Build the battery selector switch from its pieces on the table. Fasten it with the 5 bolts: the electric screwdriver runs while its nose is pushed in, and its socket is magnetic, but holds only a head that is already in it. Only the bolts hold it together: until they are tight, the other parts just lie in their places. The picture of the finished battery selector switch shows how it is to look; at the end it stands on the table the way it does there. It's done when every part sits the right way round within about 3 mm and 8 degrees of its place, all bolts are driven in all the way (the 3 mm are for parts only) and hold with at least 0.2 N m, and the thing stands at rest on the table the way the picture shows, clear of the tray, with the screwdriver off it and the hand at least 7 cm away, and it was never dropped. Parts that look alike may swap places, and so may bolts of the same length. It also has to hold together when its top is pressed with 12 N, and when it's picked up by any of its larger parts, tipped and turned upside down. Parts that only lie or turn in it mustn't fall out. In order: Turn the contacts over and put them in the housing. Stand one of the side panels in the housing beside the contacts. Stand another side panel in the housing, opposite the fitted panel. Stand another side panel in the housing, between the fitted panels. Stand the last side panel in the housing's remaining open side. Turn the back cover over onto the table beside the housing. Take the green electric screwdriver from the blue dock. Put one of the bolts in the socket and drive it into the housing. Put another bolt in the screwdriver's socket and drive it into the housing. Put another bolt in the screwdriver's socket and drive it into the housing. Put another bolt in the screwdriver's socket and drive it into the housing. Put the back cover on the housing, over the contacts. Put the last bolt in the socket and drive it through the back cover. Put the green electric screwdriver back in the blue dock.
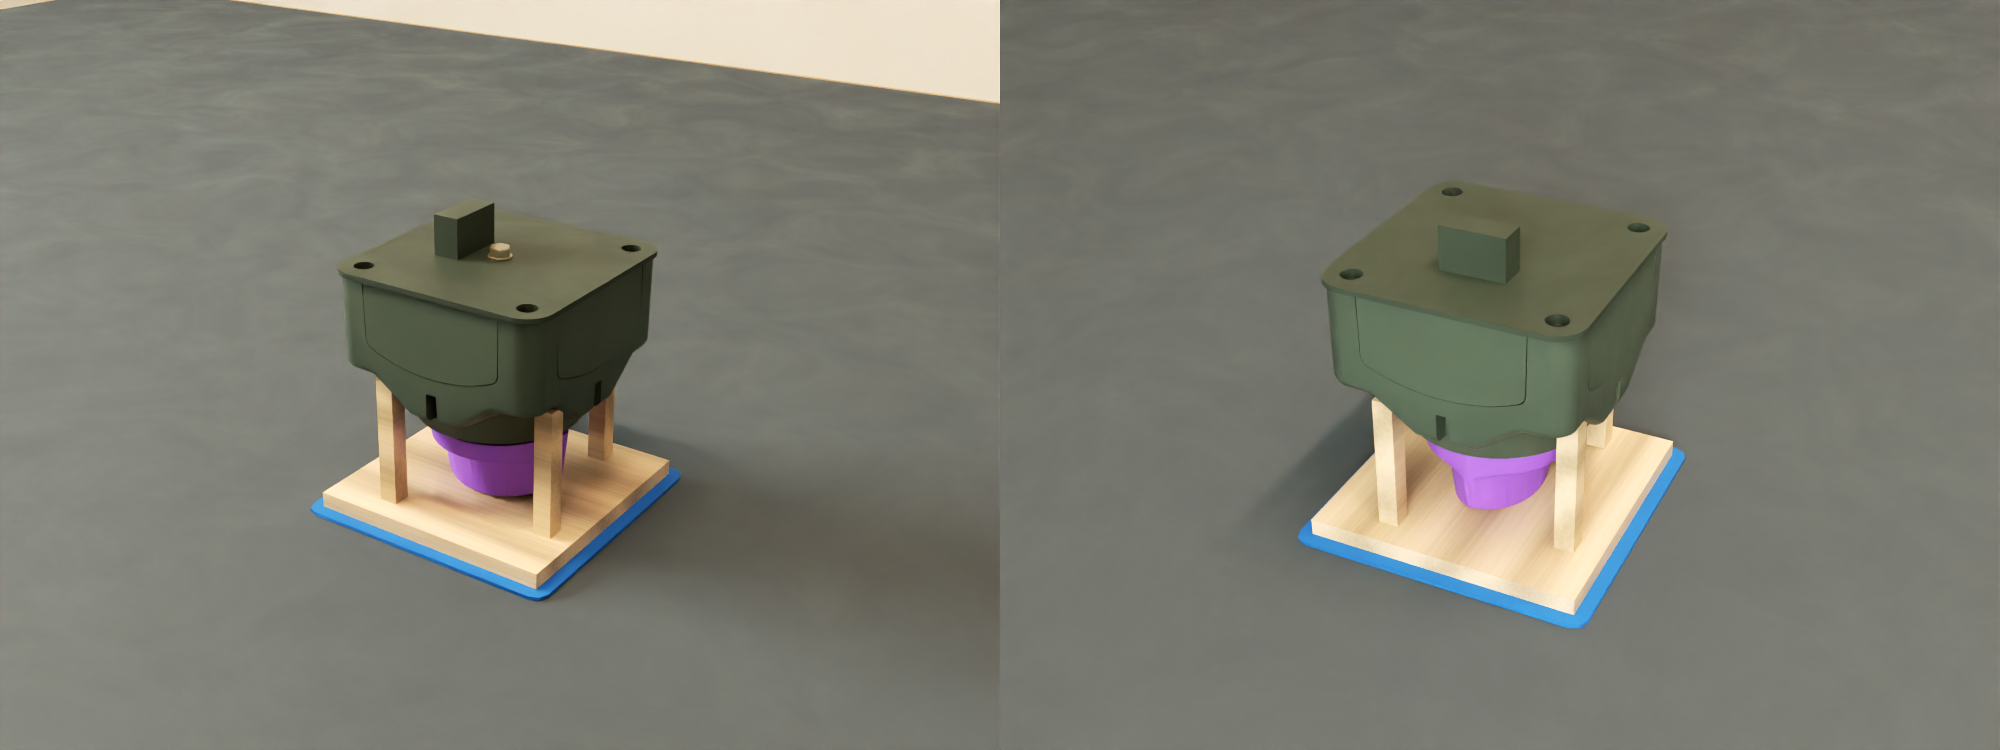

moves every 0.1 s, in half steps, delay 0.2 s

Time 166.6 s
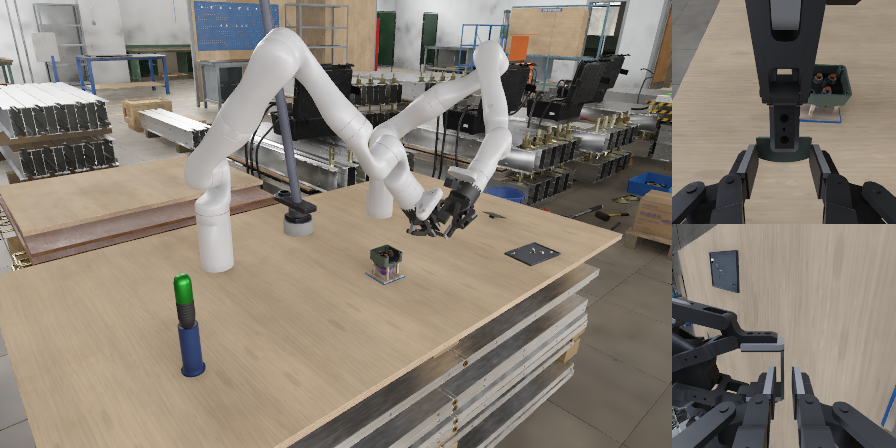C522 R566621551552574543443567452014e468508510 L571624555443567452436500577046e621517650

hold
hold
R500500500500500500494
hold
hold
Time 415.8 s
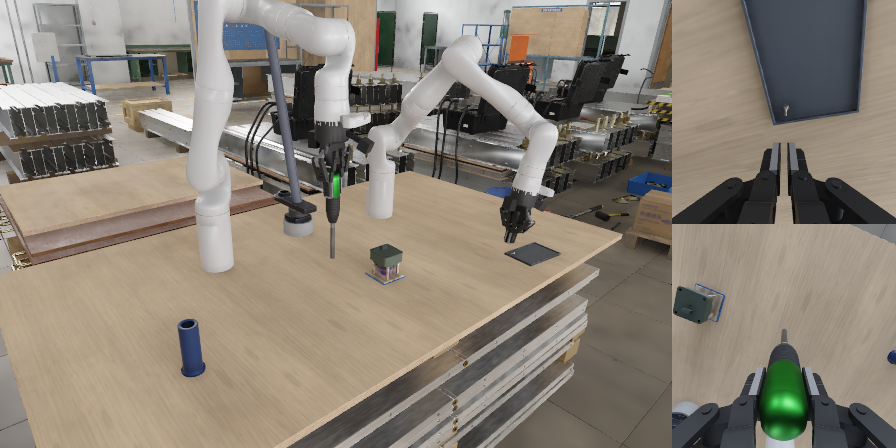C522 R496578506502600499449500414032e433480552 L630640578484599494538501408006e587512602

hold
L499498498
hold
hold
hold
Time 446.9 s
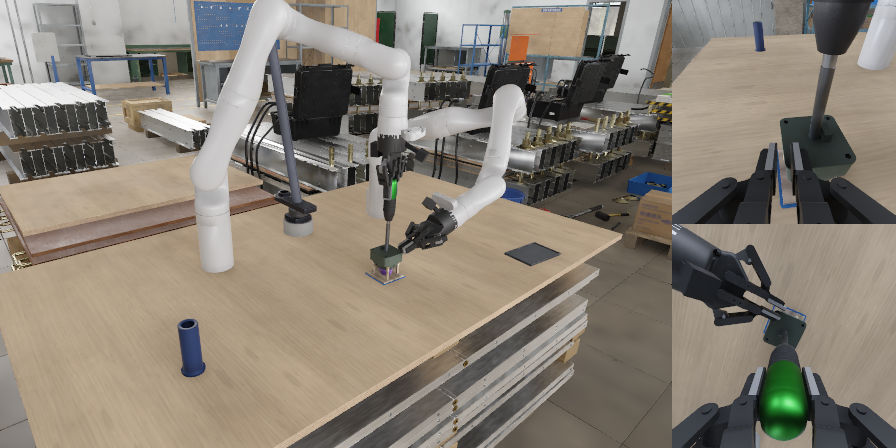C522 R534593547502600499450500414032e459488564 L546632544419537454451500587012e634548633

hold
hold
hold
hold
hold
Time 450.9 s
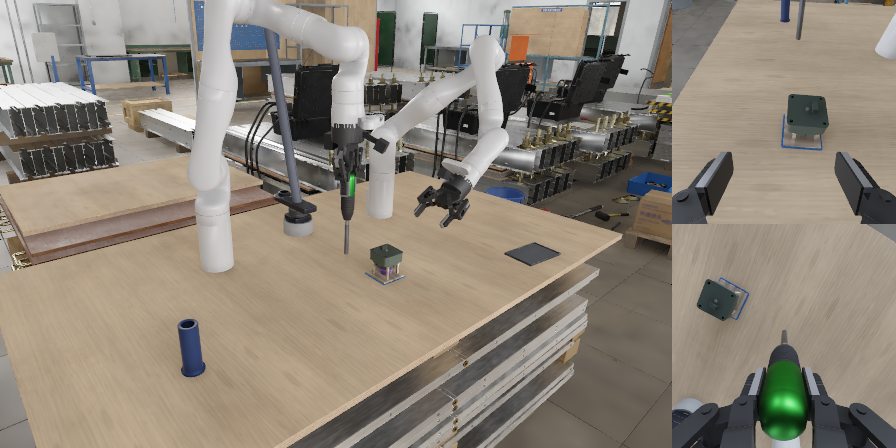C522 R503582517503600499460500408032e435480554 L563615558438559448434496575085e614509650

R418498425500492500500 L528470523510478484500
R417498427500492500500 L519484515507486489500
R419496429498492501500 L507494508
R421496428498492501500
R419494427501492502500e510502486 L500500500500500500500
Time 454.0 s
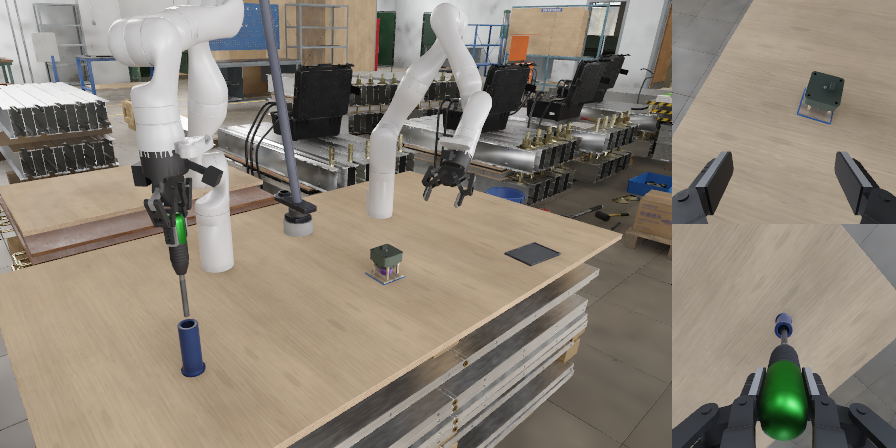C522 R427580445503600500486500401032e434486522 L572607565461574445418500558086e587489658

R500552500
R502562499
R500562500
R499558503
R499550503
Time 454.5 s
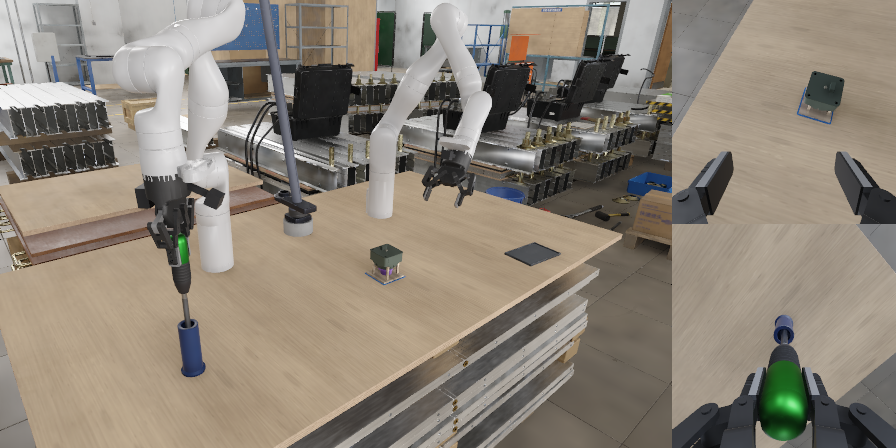C522 R427590445503600500486500401032e435488519 L572607565461574445418500558086e587489658

R500536500
R498526501
R498516501
R498518501
R503516501
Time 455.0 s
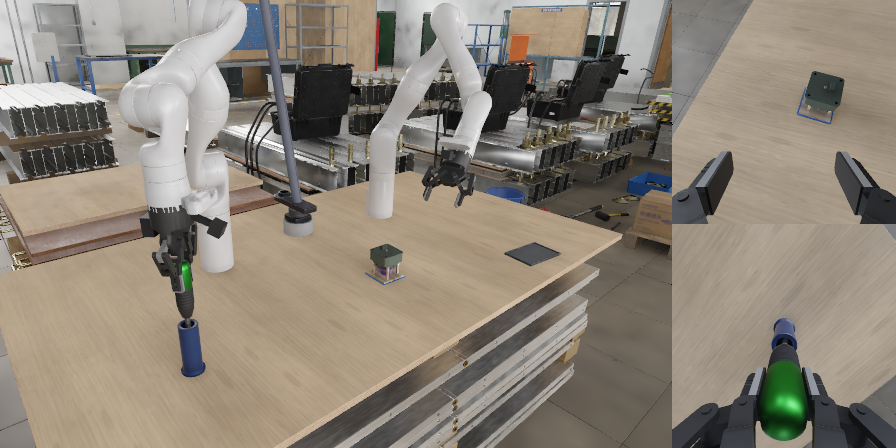C522 R427604446503600500486500401032e436490515 L572607565461574445418500558086e587489658

R502516499e512508490
R502516499
R500514500
R500506500
R500500500
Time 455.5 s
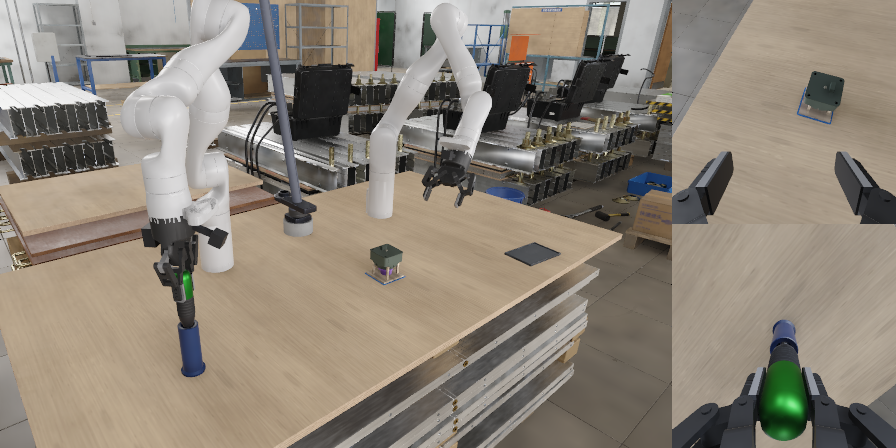C522 R427609446503600500486500401032e438491513 L572607565461574445418500558086e587489658

hold
hold
hold
R500500500500500500528
hold
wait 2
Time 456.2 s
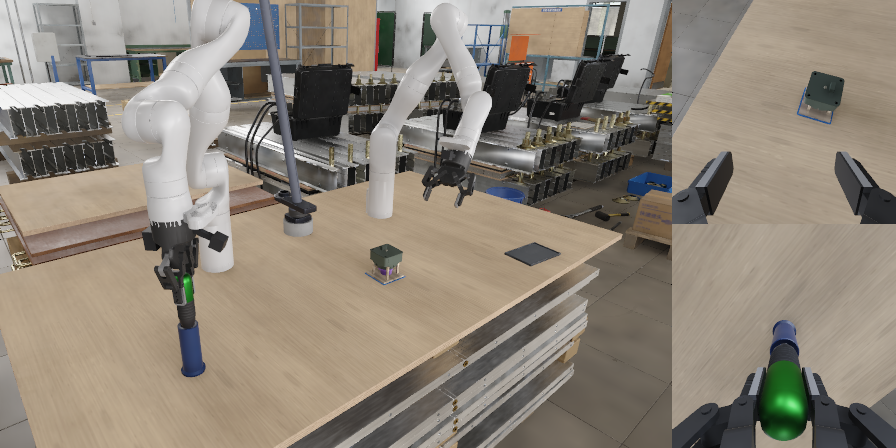C522 R427610446503600500486500401032e438491513 L572607565461574445418500558086e587489658

hold
R500500500
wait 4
R500498500
R500488500
R500474500
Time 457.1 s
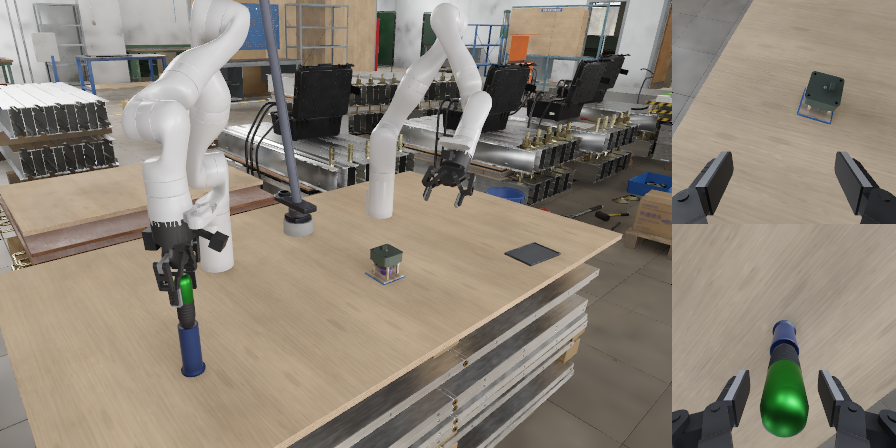C522 R427610446503600500486500401060e438491513 L572607565461574445418500558086e587489658

R502456499
R500442500
R499434498
R498440501
R501458502
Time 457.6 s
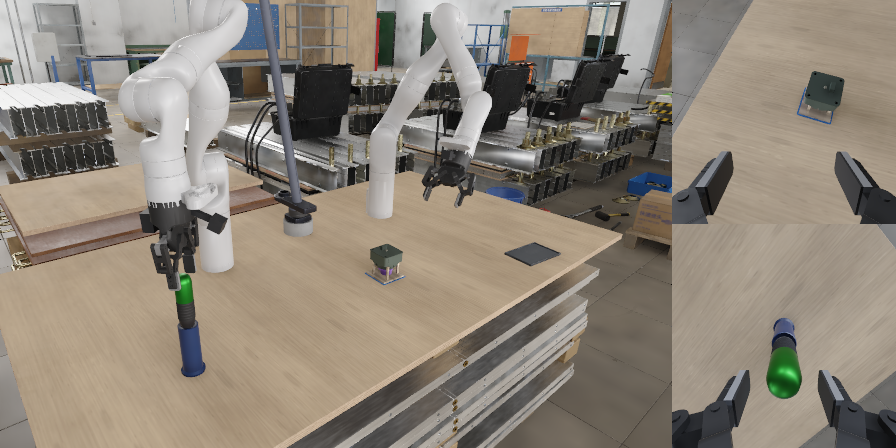C522 R427599446503600499486500401060e437489517 L572607565461574445418500558086e587489658

R500474500
R500490500
hold
hold
hold
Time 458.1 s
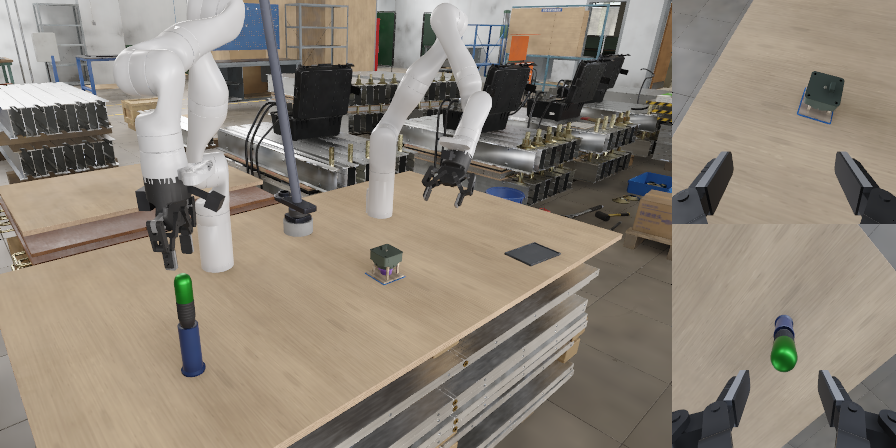C522 R427591446503600499486500401060e435487520 L572607565461574445418500558086e587489658

hold
R500500500
hold
hold
hold
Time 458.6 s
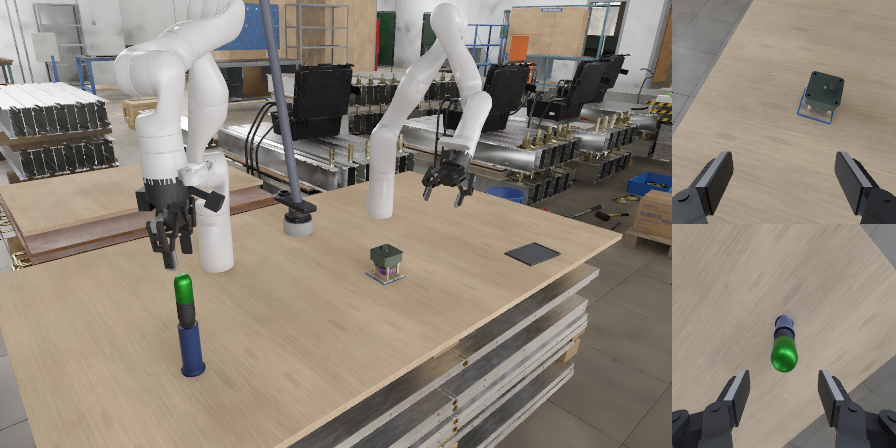C522 R427591446503600500486500401060e435487520 L572607565461574445418500558086e587489658

hold
hold
hold
hold
hold
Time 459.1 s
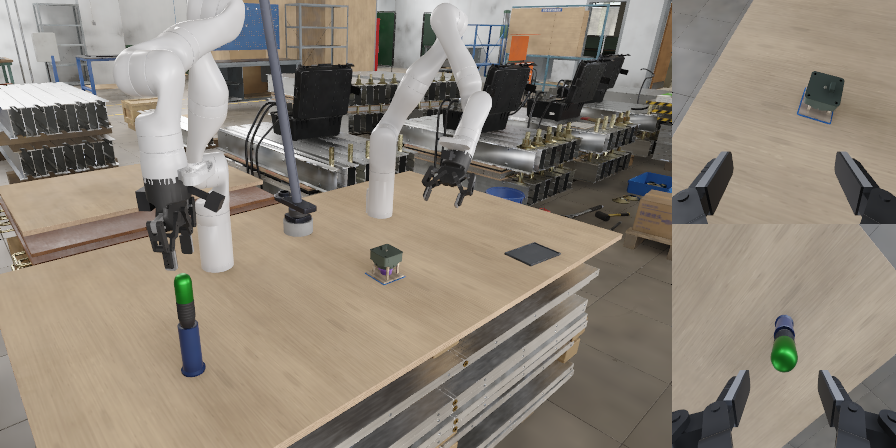C522 R427591446503600500486500401060e435487520 L572607565461574445418500558086e587489658

done
